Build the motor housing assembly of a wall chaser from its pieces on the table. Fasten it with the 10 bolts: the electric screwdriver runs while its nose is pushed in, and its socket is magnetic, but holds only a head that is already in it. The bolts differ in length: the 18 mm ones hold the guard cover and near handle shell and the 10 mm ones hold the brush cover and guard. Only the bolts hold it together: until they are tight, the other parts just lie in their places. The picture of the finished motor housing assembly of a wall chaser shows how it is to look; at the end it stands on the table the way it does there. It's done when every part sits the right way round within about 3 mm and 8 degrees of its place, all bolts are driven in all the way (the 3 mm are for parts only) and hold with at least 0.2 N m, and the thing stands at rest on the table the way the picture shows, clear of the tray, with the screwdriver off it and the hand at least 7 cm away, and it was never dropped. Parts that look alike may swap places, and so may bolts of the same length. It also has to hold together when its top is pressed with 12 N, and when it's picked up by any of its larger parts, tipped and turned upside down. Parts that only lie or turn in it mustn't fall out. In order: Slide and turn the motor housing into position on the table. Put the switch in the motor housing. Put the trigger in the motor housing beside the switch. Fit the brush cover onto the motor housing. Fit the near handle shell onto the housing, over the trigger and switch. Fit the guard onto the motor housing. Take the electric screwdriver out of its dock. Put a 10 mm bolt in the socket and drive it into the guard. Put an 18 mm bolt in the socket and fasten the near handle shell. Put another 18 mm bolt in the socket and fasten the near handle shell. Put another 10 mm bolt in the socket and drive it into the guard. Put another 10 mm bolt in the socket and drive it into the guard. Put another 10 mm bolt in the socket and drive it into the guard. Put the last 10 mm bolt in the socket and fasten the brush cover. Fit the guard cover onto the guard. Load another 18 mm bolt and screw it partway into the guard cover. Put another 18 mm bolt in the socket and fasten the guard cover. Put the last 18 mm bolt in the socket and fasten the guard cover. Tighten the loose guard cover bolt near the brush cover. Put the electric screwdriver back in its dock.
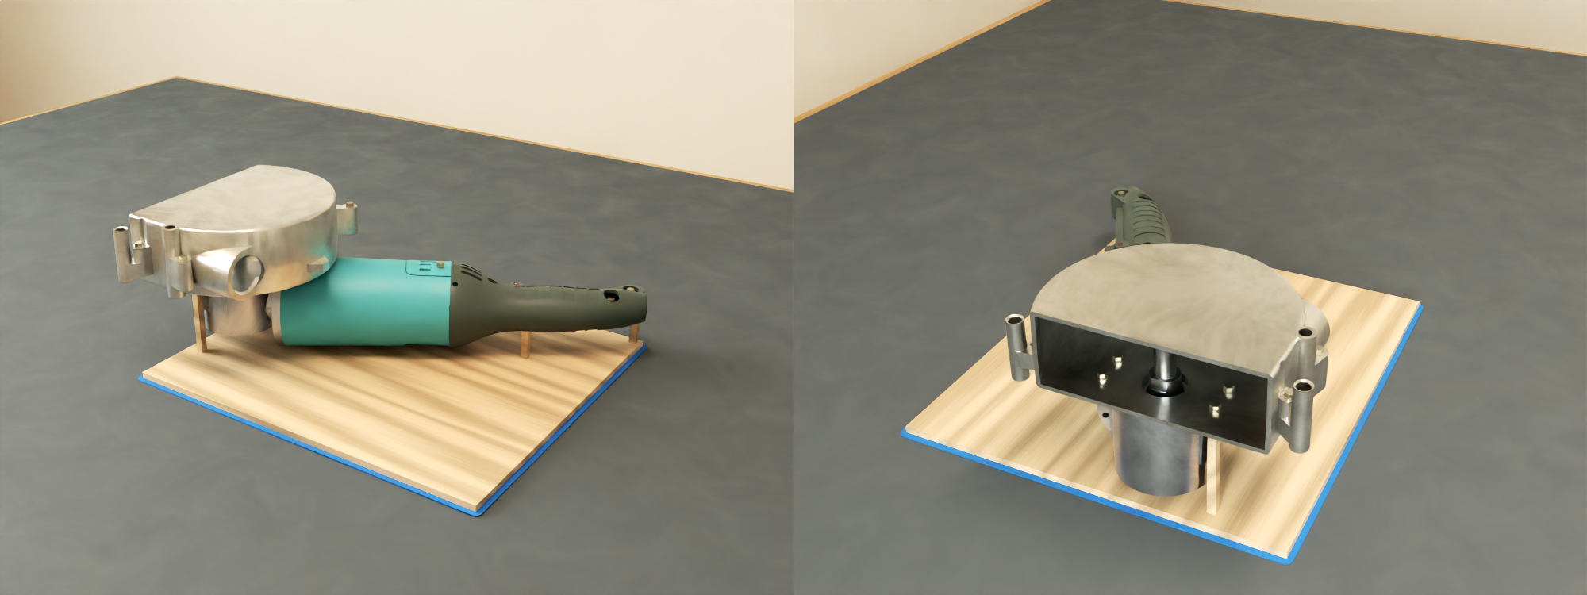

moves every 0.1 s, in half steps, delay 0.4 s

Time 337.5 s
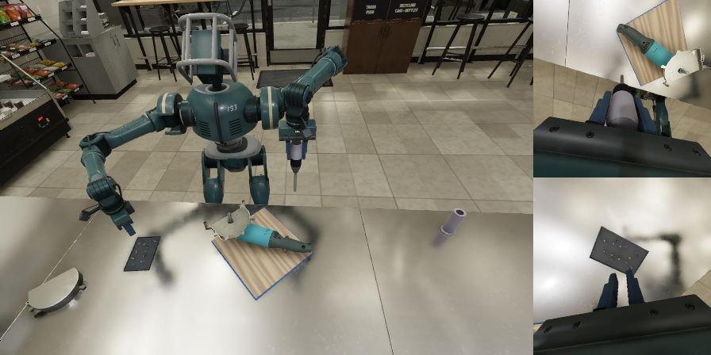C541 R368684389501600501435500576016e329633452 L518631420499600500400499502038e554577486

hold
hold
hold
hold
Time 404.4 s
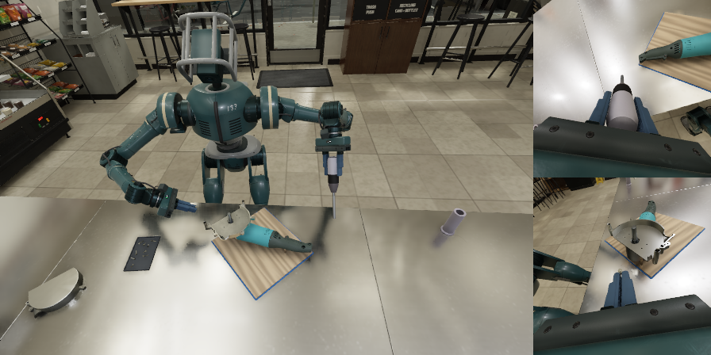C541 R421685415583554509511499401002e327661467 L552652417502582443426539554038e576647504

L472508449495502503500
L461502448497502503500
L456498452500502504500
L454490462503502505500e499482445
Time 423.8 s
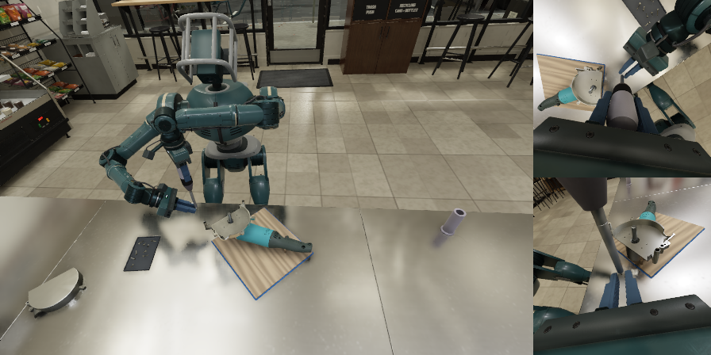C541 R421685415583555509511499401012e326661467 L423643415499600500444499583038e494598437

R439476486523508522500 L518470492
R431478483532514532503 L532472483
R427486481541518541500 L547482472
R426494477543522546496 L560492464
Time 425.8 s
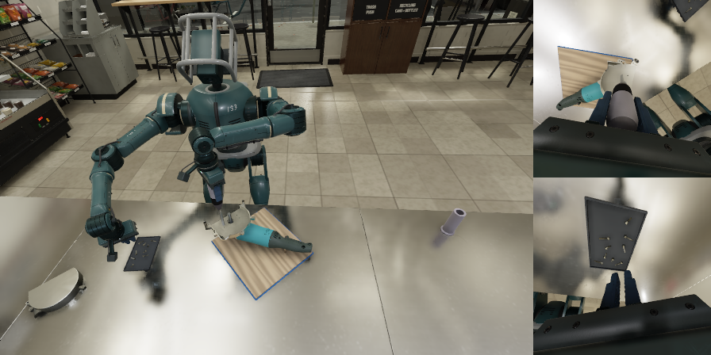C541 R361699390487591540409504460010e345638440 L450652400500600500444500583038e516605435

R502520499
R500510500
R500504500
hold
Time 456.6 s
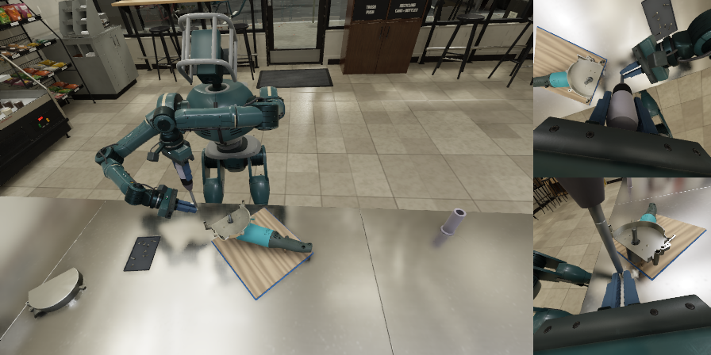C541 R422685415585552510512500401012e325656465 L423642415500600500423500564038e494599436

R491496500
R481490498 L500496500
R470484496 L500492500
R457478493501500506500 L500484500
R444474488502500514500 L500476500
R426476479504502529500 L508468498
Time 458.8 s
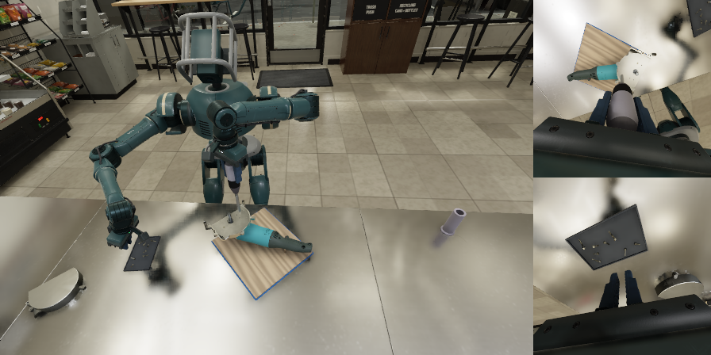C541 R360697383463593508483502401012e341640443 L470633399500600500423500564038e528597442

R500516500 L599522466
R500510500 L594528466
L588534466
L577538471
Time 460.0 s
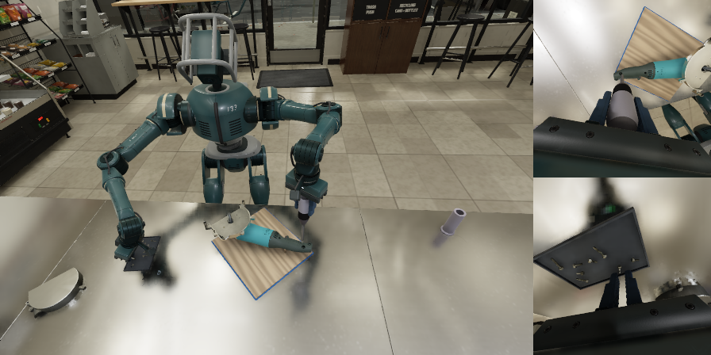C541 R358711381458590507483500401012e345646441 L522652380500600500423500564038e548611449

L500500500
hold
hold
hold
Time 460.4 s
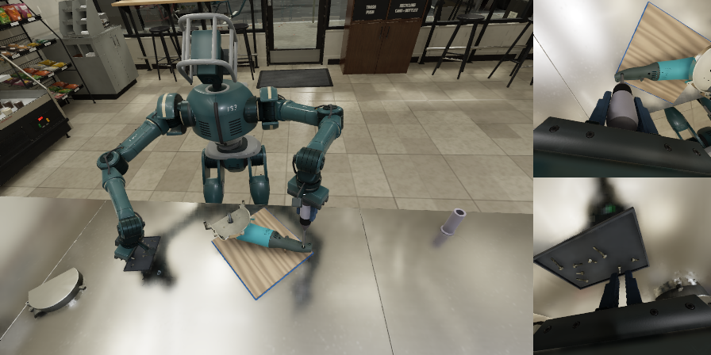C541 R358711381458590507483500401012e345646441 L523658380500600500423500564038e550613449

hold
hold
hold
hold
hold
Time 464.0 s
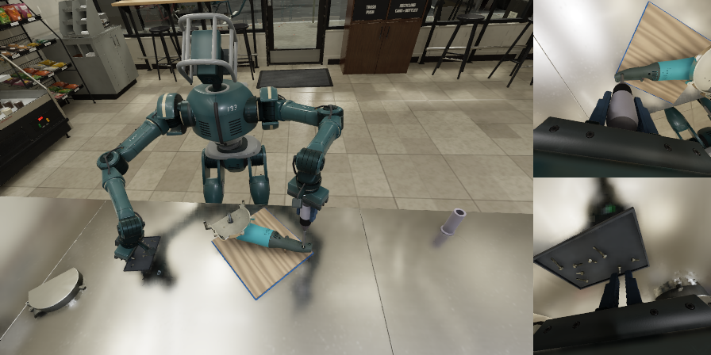C541 R358711381458590507483500401012e345646441 L523658380500600500423500564038e550614449

hold
hold
hold
hold
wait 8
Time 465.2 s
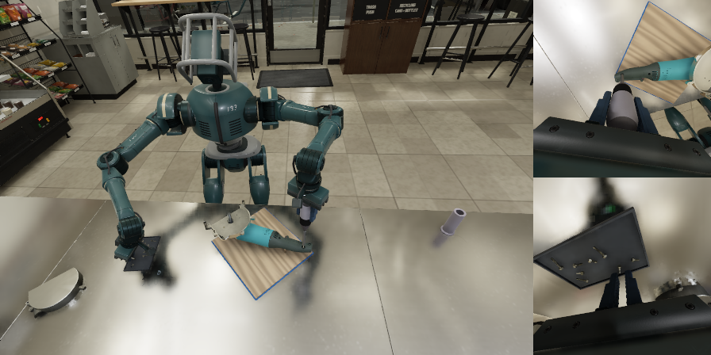C541 R358711381458590507483500401012e345646441 L523658380500600500423500564038e550614449

hold
hold
hold
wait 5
R501502502
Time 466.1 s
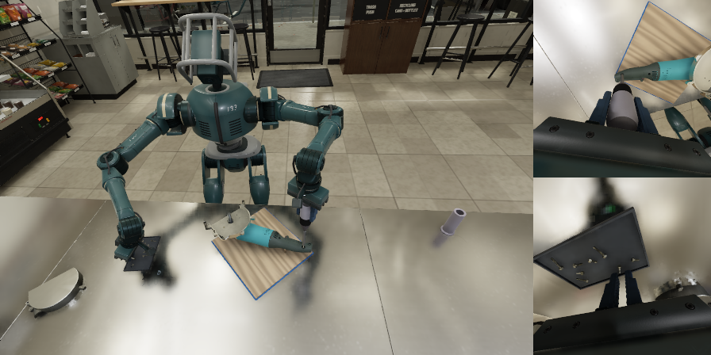C541 R358711381458590507483500401012e345646441 L523658380500600500423500564038e550614449

R501506502 L498500501
R501508502
R501510502 L500502500
R501508502
hold
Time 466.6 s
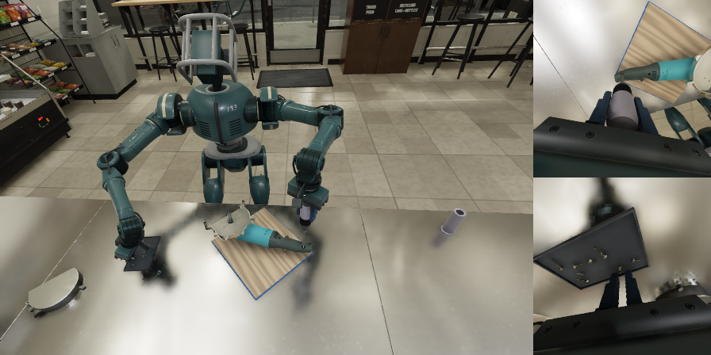C541 R358711381458590507483500401012e345646441 L523658380500600500423500564038e550614449

R500502500 L500500500
R498502501500500500496 L500502500
hold
hold
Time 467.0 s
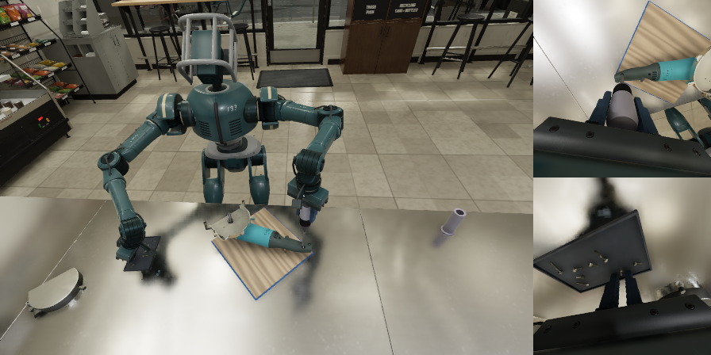C541 R358713381458590507483500401012e345647441 L523659380500600500423500564038e550614449

R499502498500500500497
hold
hold
hold
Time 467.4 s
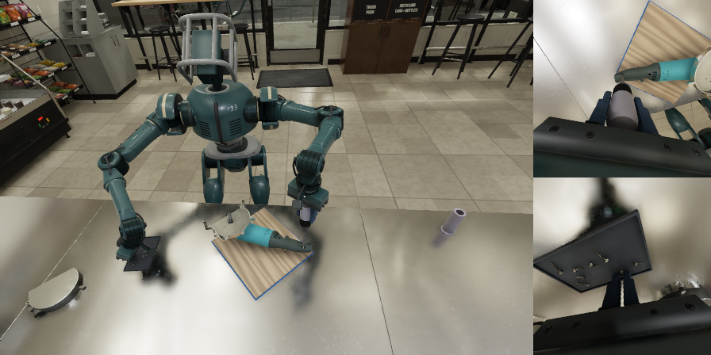C541 R358713381458590507483500401006e345647441 L523660380500600500423500564038e550614449

hold
hold
hold
hold
Le502524495
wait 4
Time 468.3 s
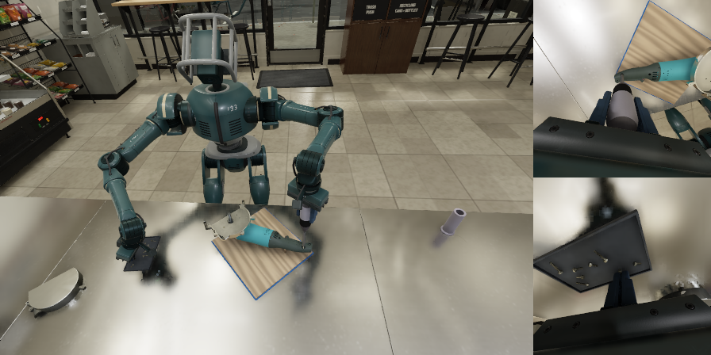C541 R358713381458590507483500401002e345647441 L523660380500600500423500564038e550614449

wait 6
L500500500
R498500501 L500502500
R498496501 L500506500
R501488502 L500508500
R503472501499500498500 L501510502
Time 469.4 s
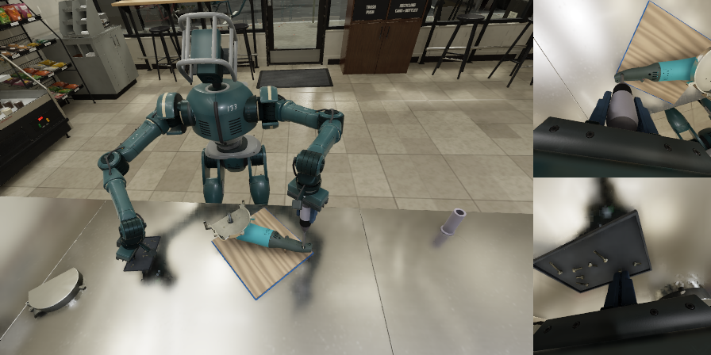C541 R358713381458590507483500401002e346646441 L523660380500600500423500564038e550617448

R506460504500500496500 L501510502
R515446509502498486500 L501512502
R532438516504496474500 L500516500
R552434527506494460500
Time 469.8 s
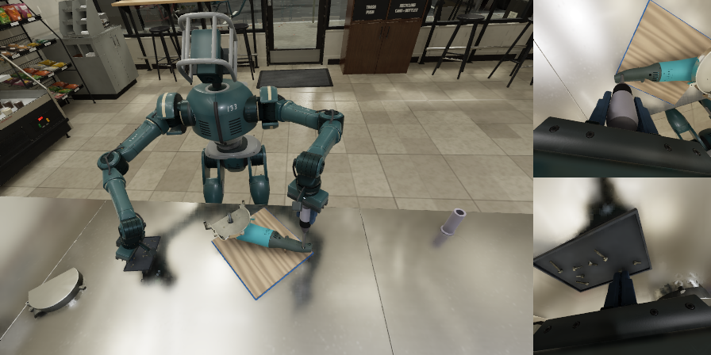C541 R358712381458590507483500401002e345646441 L523661380500600500423500564038e550618448

R573440539507492448500 L499514498
R589450545507490439500 L502512499
R599462547505490434500
R606472548504490432500
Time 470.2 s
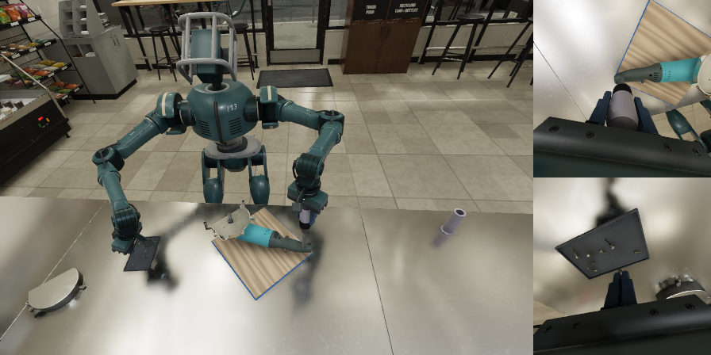C541 R362701383467594507485502401002e341642443 L523663380500600500423500564038e551619449

R607478552502490433500
R606486555500492432500
R603490556497492431500
R600492555496494434500 L502512499
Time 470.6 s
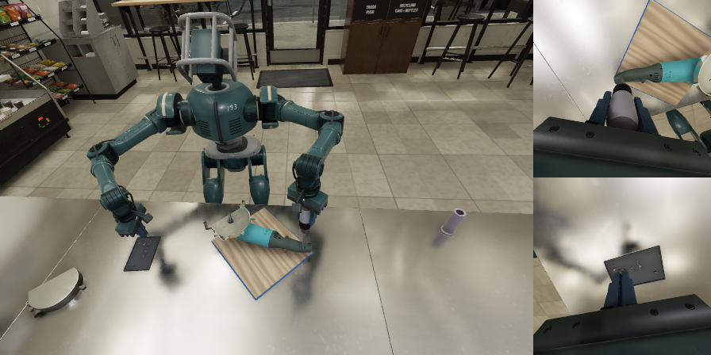C541 R379691392507599510495511401002e334641449 L523663380500600500423500564038e551619448

R595492553496494438500
R580494545496496447500
R562496533495498456500e493530527
R541498523497498470500 L500512500
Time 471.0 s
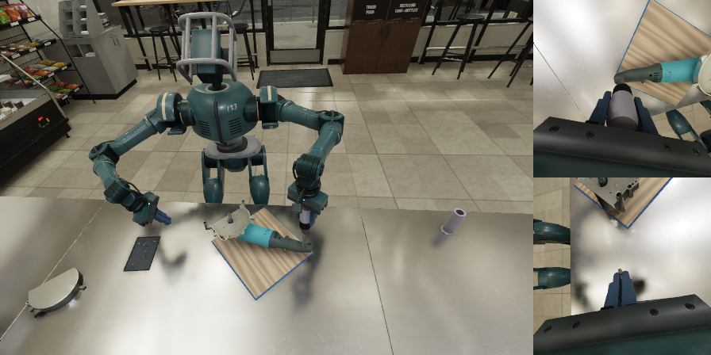C541 R401687404552585512507510401002e328648457 L523663380500600500423500564038e551619448

R526498512499500483500
R513498505
hold
hold
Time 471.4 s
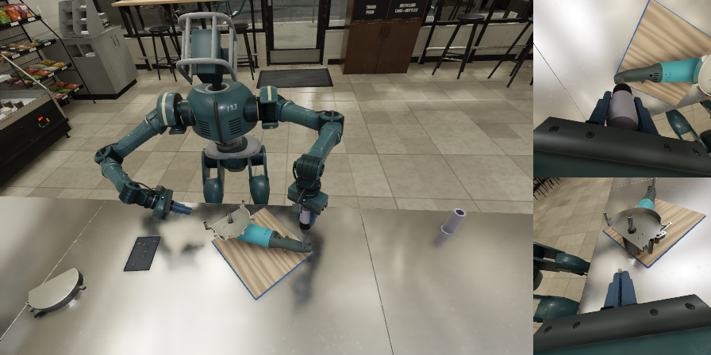C541 R418686413579560511513502401002e326656464 L523663380500600500423500564038e551619448

hold
hold
hold
L502512499
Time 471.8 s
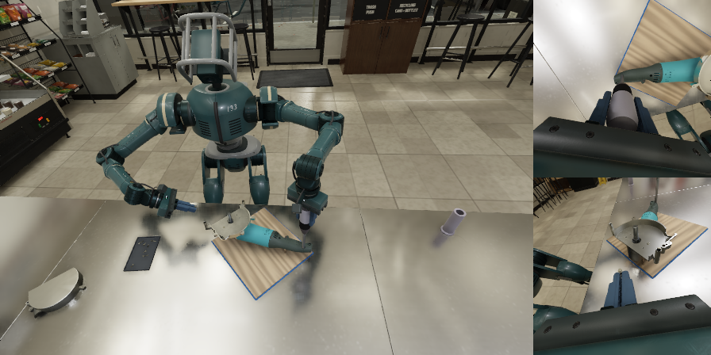C541 R421685415584554511513501401002e326657466 L522663380500600500423500564038e551619448

hold
hold
hold
hold
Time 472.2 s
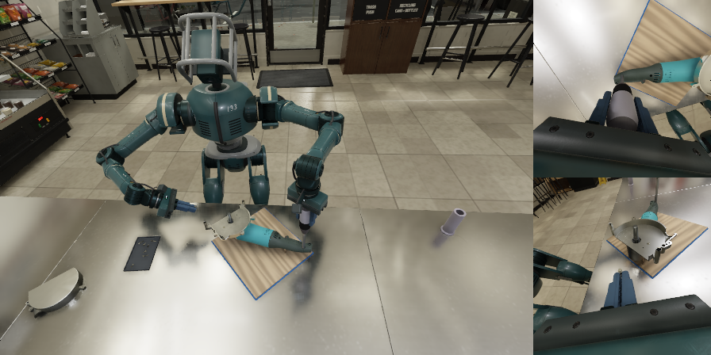C541 R421685415584554511513501401002e326657466 L522663380500600500423500564038e551619448

hold
hold
hold
L500512500
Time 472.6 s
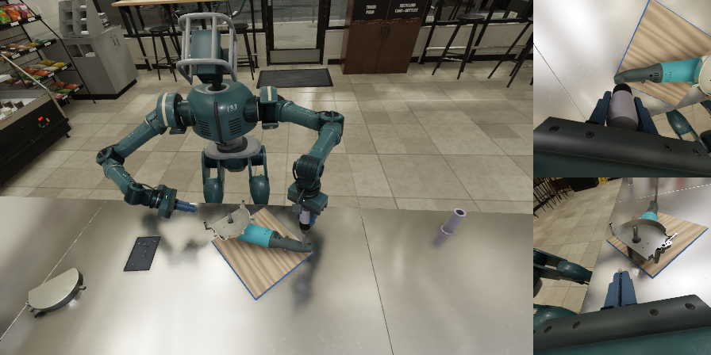C541 R421685415584554511513501401002e326657466 L523664380500600500423500564038e551619448

hold
hold
L502510499
hold
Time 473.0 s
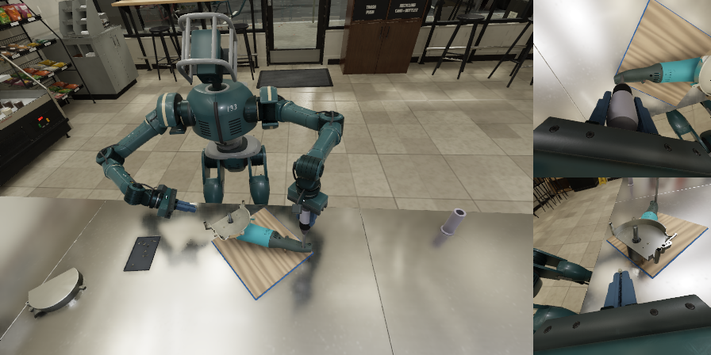C541 R421685415584554511513501401002e326657466 L523664380500600500423500564038e551619448

hold
hold
L502512499
hold
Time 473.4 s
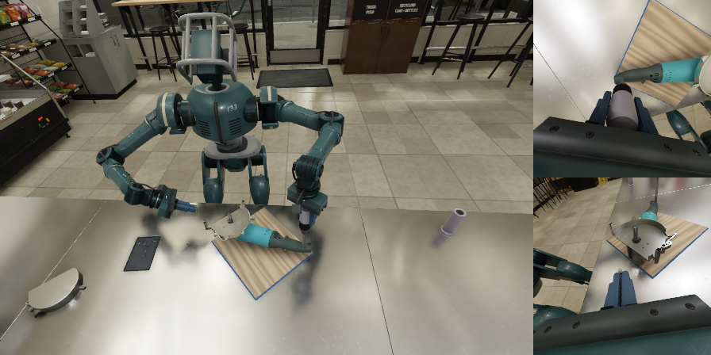C541 R421685415584554511513501401002e326657466 L522664380500600500423500564038e551620448

hold
hold
hold
hold
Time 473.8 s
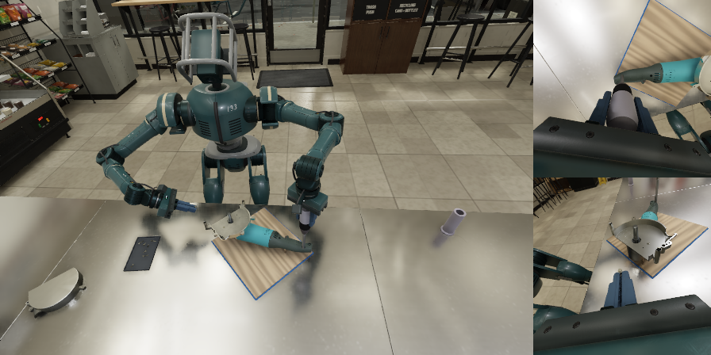C541 R421685415584554511513501401002e326657466 L523664380500600500423500564038e551620448

hold
hold
L501512502
hold
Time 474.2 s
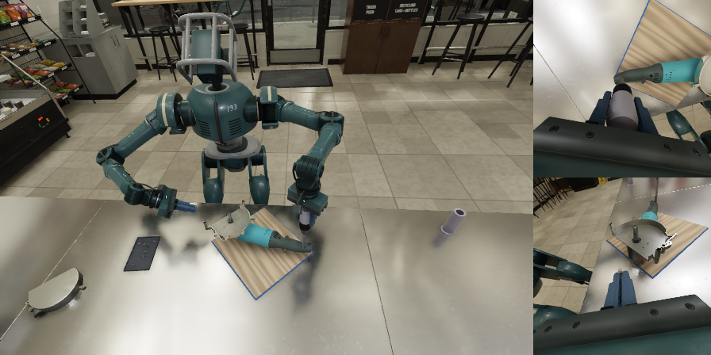C541 R421685415584554511513501401002e326657466 L523664380500600500423500564038e551620448

hold
hold
hold
hold
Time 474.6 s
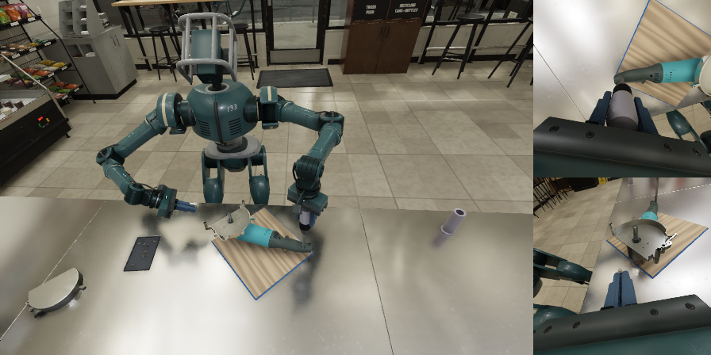C541 R421685415584554511513501401002e326657466 L523664380500600500423500564038e551620449

hold
hold
L502510499
hold
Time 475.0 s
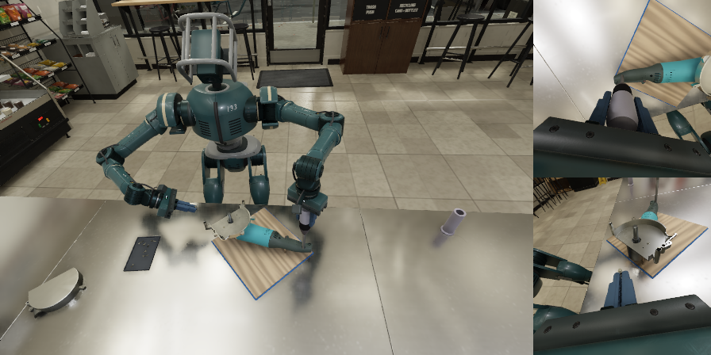C541 R421685415584554511513501401002e326657466 L523664380500600500423500564038e551620449

hold
hold
hold
hold
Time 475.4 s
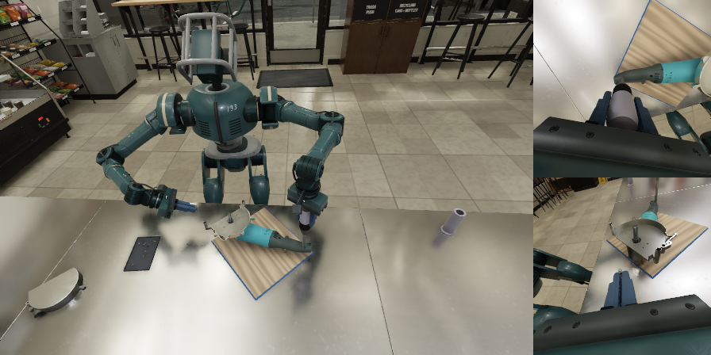C541 R421685415584554511513501401002e326657466 L523664380500600500423500564038e551620449

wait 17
L500504500
L500496500
L502484499
L502470499
L503450501
L499448503
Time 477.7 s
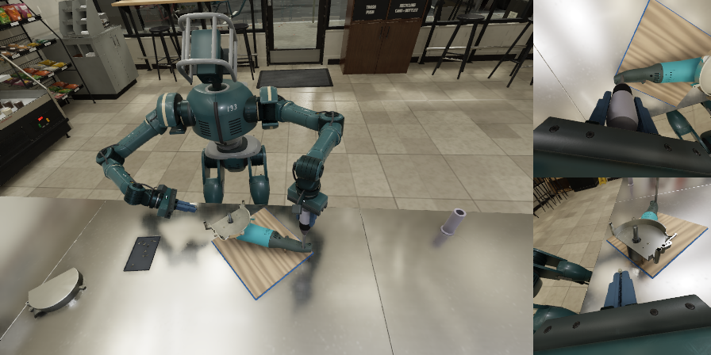C541 R421685415584554511513501401002e326657466 L522664380500600500423500564038e551620449

L498458501
L500472500
L500486500
hold
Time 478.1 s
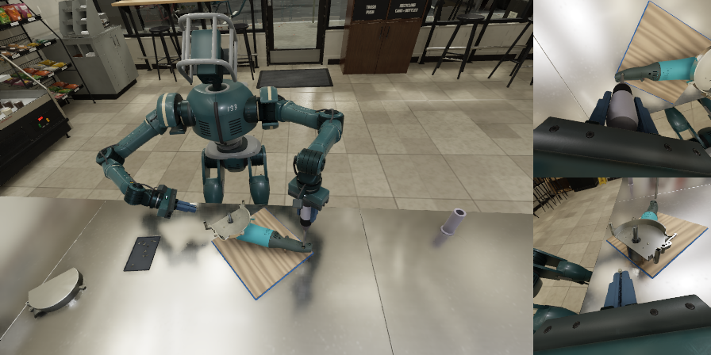C541 R421685415584554511513501401002e326657466 L523657380500600500423500564038e550617448

hold
hold
hold
hold
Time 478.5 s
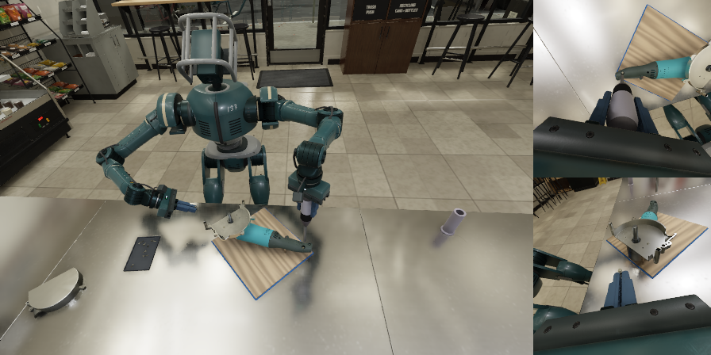C541 R421686415584554511513501401002e326657466 L523653380500600500423500564038e549615448

hold
hold
hold
hold
hold
hold
hold
hold
hold
hold
hold
hold
hold
hold
hold
hold
hold
hold
hold
hold
hold
hold
hold
R500500500
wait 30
L498496501
L498492501
L496486502
L488474503
L475462507
L454452515500498500500
L434448524e480466496
L418452529500498500500e477456497
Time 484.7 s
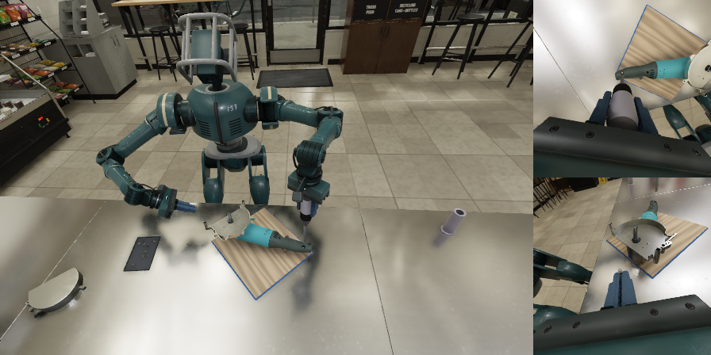C541 R421686415584554511513501401002e326658466 L523652380500600500423500564038e549614448

L408458534500498500500
L403468538500498500500e469466494
L401472539500498500500e465460496
L400472537500496500500
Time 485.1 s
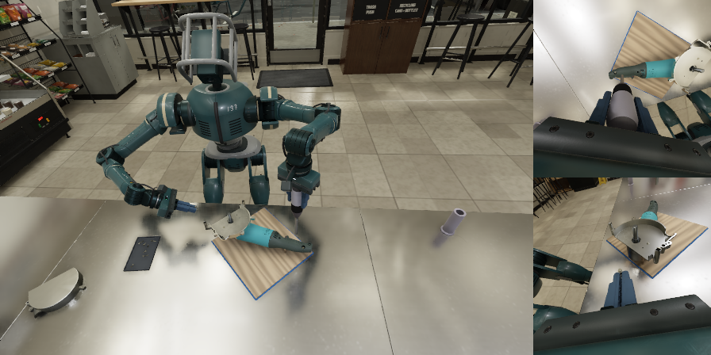C541 R421686415584554511513501401002e326657466 L514643383500600500422500563038e546610447

L401474534
L399482535501498502500
L396484537501498502500e445476486
L396484537500496500500
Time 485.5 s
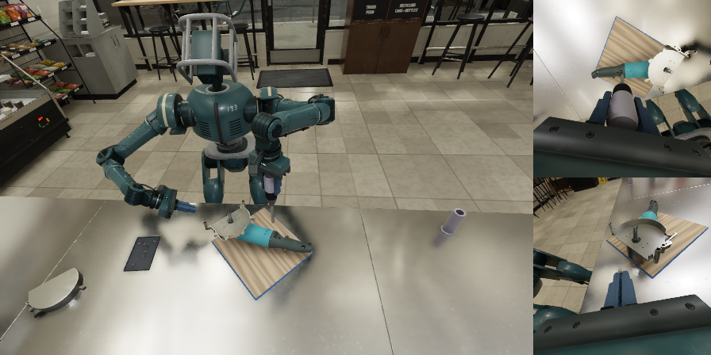C541 R421686415584554511513501401002e326658466 L494636390500600500421500562038e540602446

L398486538
L398492538500498500500
L400496537500498500500
L399500535498496501500
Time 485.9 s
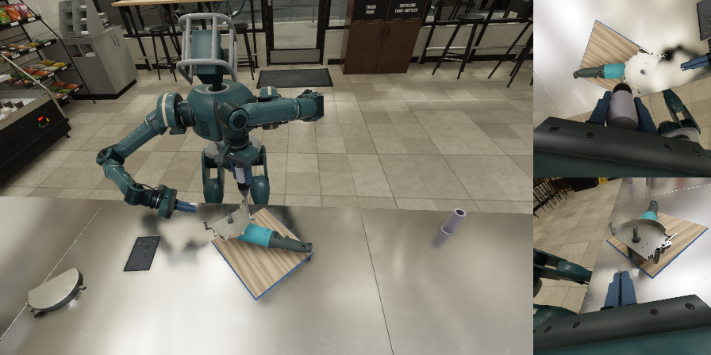C541 R421686415584554511513501401002e326658466 L472632398500600500420500560038e529597443

L399502533
L405506533
L414508533501498502500
L431516527
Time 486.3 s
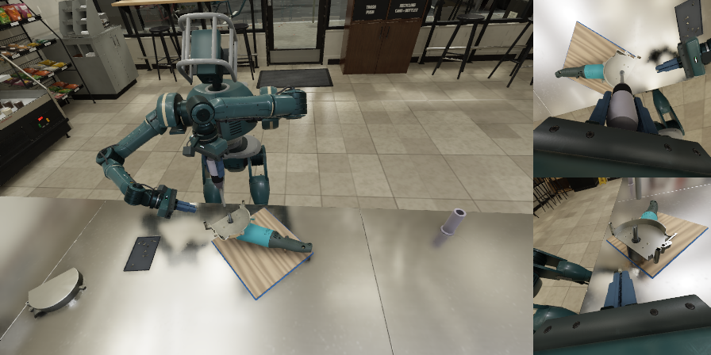C541 R421686415584554511513501401002e326657466 L451631405501600500419500558038e514593440

L450524521
L468528512
L481526507
L493520503
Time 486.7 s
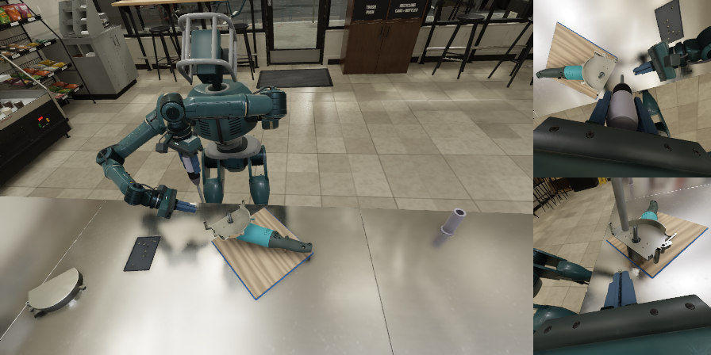C541 R421686415584554511513501401002e326657466 L430632412500600500418500557038e499592439

L498514501
hold
L502500499
hold
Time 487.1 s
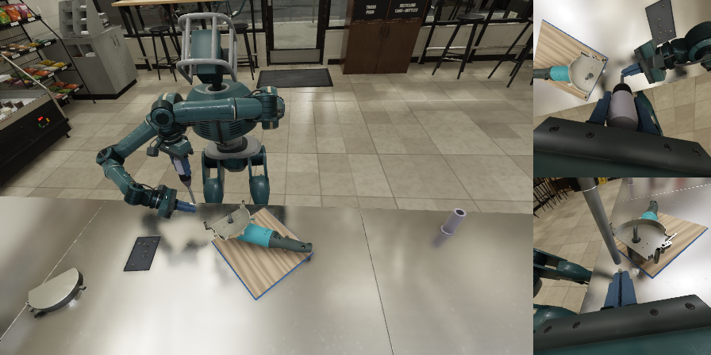C541 R421686415584554511513501401002e326657466 L422638415500600500418500557038e493594438

hold
hold
hold
R500498500
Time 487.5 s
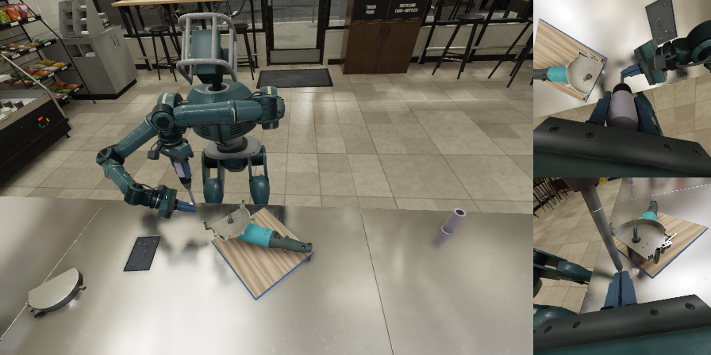C541 R421686415584554511513501401002e326657466 L422640415500600500418500557038e493595438

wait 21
L501498502
L500500504
L499502503
L500502500
L500504500
hold
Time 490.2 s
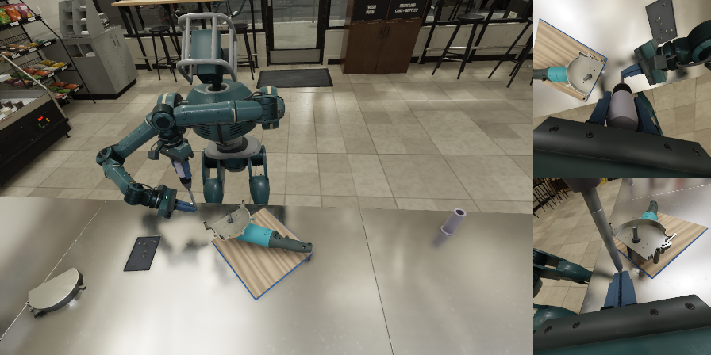C541 R421685415584554511513501401002e326657466 L422640415500600500418500557038e493595438

L500502500
L500502500
L500504500
L500502500
